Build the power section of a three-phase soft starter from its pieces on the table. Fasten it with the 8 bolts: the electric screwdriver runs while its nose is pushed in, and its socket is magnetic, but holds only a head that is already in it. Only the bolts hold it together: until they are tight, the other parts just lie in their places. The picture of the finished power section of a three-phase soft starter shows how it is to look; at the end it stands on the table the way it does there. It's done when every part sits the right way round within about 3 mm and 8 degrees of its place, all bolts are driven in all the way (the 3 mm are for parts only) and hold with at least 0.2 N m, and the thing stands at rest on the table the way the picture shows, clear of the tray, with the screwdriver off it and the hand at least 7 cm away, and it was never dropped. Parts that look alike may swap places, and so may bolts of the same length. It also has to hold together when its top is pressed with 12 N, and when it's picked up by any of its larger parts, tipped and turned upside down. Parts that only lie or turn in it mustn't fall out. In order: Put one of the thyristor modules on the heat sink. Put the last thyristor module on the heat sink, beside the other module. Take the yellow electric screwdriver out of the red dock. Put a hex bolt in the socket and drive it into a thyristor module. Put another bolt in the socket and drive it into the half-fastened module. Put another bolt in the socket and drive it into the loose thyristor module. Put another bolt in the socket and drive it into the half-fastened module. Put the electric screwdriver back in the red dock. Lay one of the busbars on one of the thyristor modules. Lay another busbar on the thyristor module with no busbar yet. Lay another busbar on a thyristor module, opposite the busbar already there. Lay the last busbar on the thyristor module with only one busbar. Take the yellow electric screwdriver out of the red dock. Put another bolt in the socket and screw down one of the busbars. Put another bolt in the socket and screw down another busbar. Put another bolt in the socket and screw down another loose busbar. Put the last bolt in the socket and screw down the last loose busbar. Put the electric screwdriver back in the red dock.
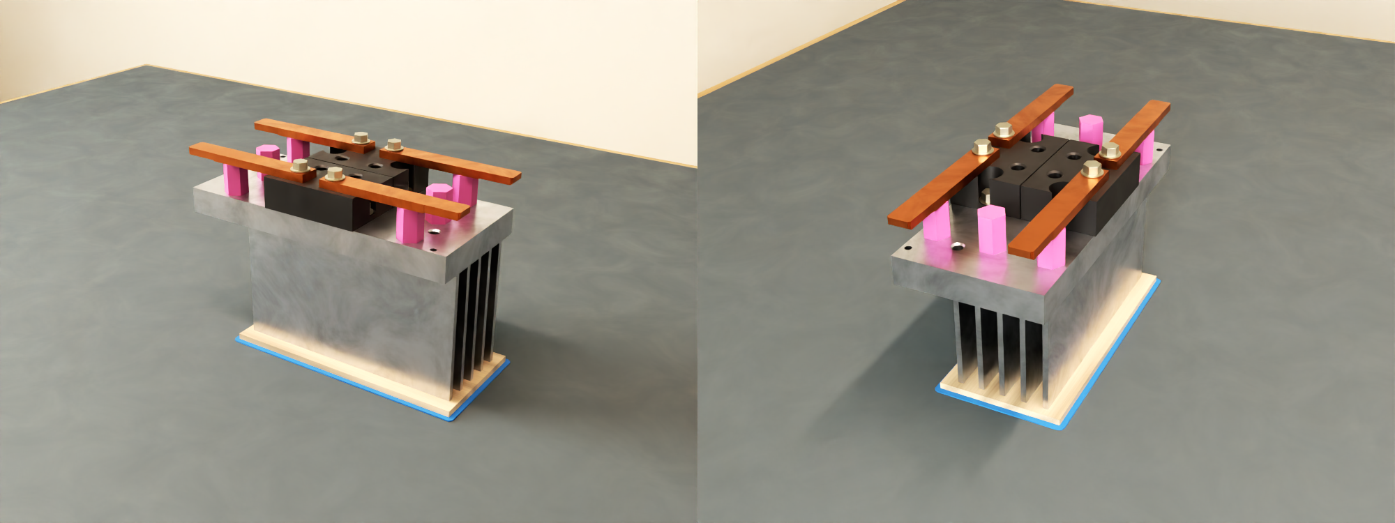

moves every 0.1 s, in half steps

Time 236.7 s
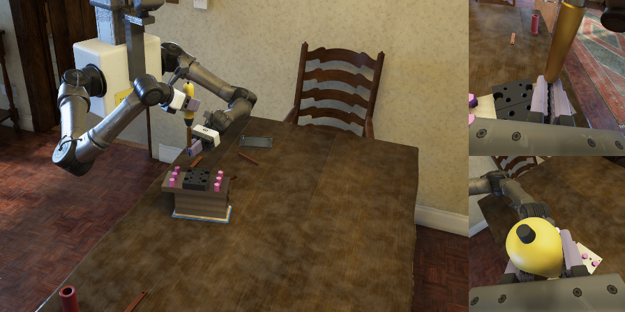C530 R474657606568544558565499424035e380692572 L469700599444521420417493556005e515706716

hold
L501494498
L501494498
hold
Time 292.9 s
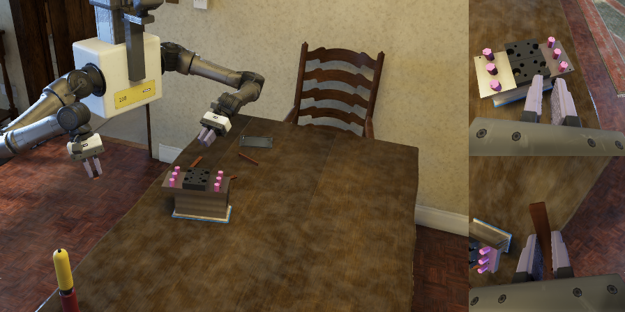C530 R402695549532590472410520461015e318692579 L480700616452549427415495552015e524691730

R539438516502486504500e566488467 L532496552518488481500
R550426518504484505500e578472463 L534496556521488477500
R559422522505480508500e585458463 L533496554521488477500
R567424524505476508500e589446467 L534494553518488478500
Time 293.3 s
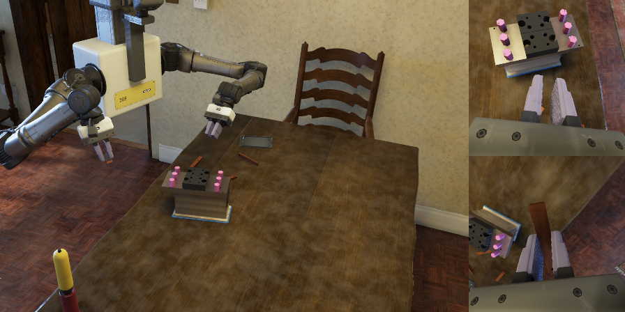C530 R412682553531593478414517452015e333687572 L487699627467564431411502545015e527682737

R577430527505472508500e591442473 L534496553518488478500
R585440530504468509500e591438477 L535496554520488479500
R591452531506466510500e589434483 L536496552520486479500
R586462531506468510500e581436493 L534496553520486479500
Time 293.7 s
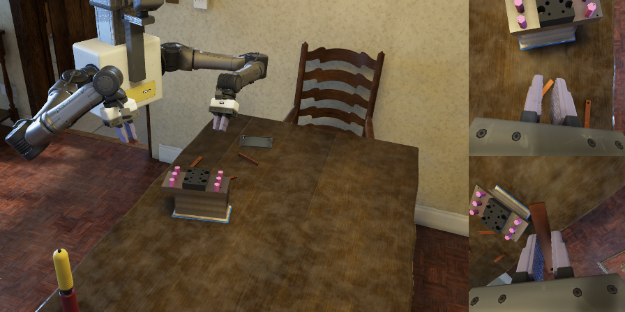C530 R430670559528595488426514435015e352674568 L494699638484577438408510537015e528675745

R577472527502474508500e564440499 L534490553518488478500
R570488523500476507500e555448502 L534494553520488479500e501470526
R570500523502474508500e555454505 L533498554520488479500
R577504527503472511500e566454511 L533496557520488479500
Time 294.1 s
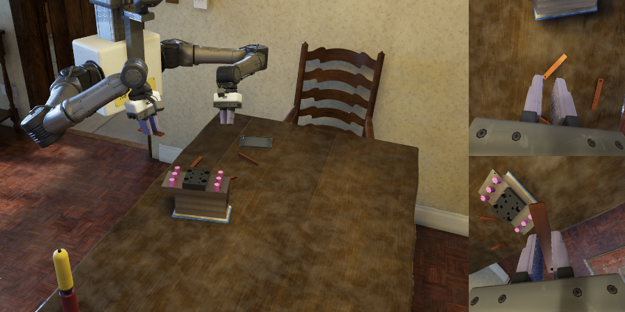C530 R446667564523597495439510422015e365663568 L501698649501586448407520531015e529668750

R588508532501468510500e572448515 L536486557521488477500e498466527
R594524533500466512500e578450518 L538490558521486477500
R591540531500466512500e579468519 L537490559521486477500
R585554530498468511500 L535494558521486477500
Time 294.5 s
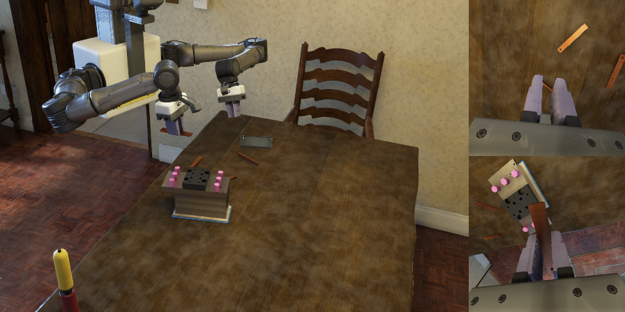C530 R465671571515599500458506410015e381654571 L508696661520590461408531526015e528662756

R580568529498470511500 L530494548517490480500
R573576525498474511500 L520496533513492487500
R565586520498476508500 L511498516
R557592518499480506500
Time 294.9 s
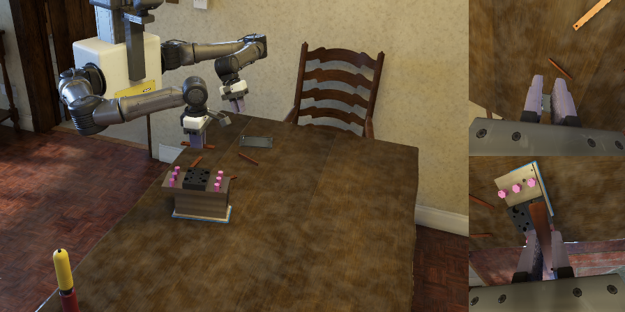C530 R480686577507600501476503403015e396659576 L513695668531591471411538523015e528659759

R551598516497482505500
R544596512497484505500
R532584510498488503500
R522570506499492502500
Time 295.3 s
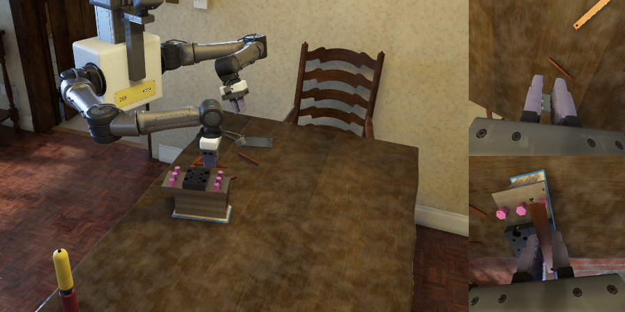C530 R489706580503600500487500401015e405667580 L513695668531591471410538523015e528659759

R510552503
R503536499
R498518499
hold
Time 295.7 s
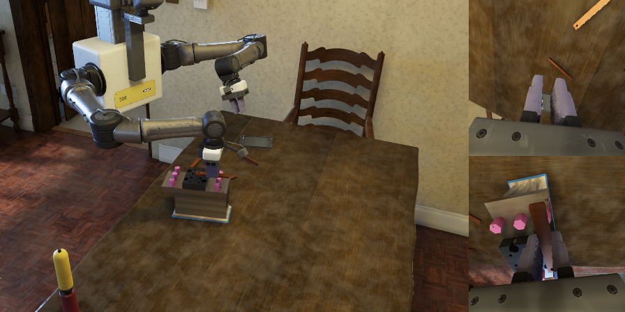C530 R491714580503600500489500401015e406671580 L513695668531591471410538523015e528659759

R500498500
hold
hold
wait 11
R500508500
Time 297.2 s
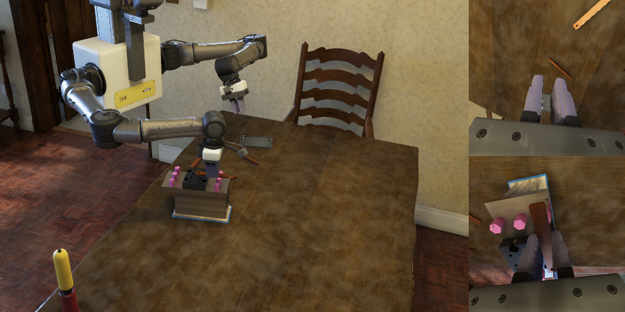C530 R491714580503600500489500401015e406671580 L513695668531591471410538523015e528659759

R500520500502502501500
R500530500
R500528500
R500522500
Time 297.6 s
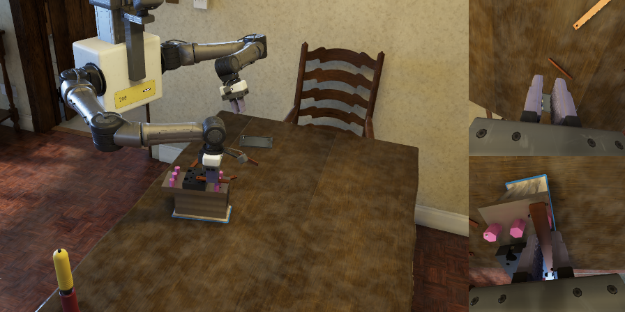C530 R491719580502600501488501401015e407674580 L513695668531591471410538523015e528659759

R500516500
R500514500
R499512502
hold
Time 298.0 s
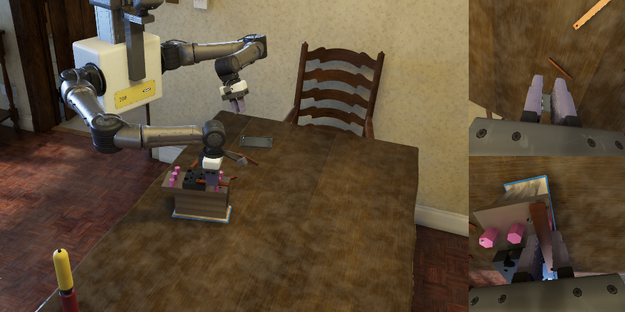C530 R491722581503600500488501401015e406676580 L513695668531591471410538523015e528659759

R500502500
R500502500
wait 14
R500502500500500500514
R500502500500500500513
hold
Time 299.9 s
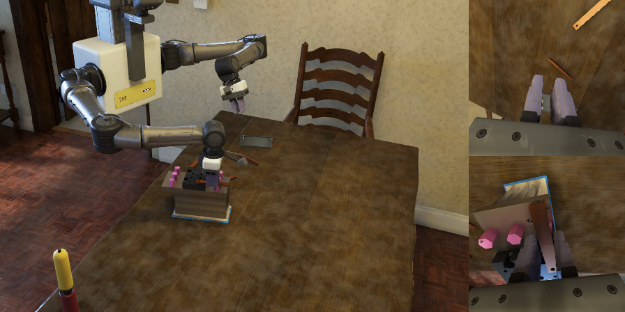C530 R491722581503600500488501401025e406676580 L513695668531591471410538523015e528659759

R500500500
hold
hold
R500494500
R500482500
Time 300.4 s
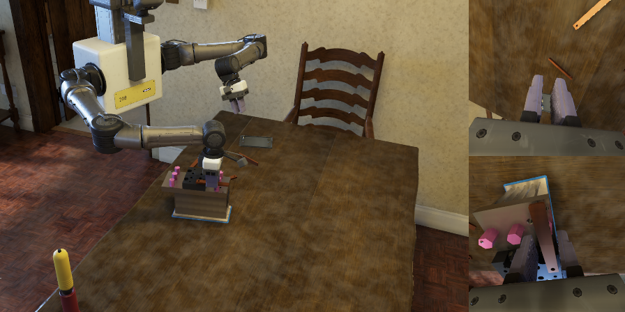C530 R491722581503600500488501401028e406676580 L513695668531591471410538523015e528659759

R502470501500500500516
R510458499
R518450497
R525446497
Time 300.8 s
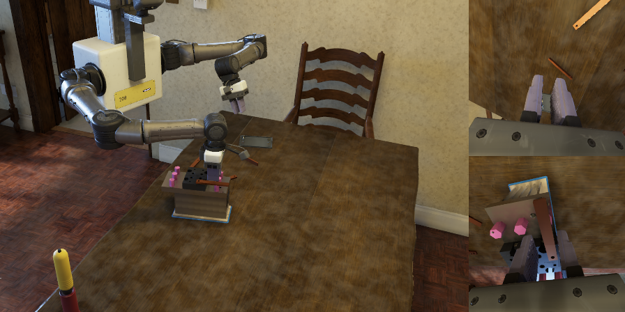C530 R492716580503600501488501401028e408671581 L513695668531591471410538523015e528659759

R525452497
R521462496
R514476497
hold
